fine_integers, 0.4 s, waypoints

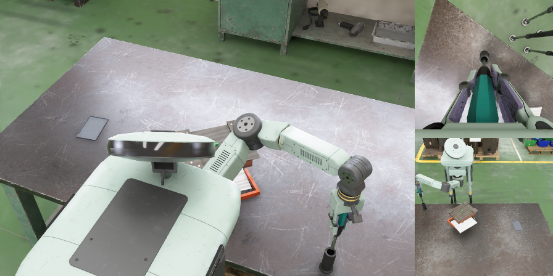R 426 -433 247, 1 0 -100, -53 85 -1, 27. Base. Camera -529 -409 1448, 67 29 -69, 39 -92 -1
42595,-43313,24661,-8717,30123,-92,2668,0,0,0

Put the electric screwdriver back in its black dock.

42575,-43264,19362,-8717,30122,-91,8,-5,-1,0
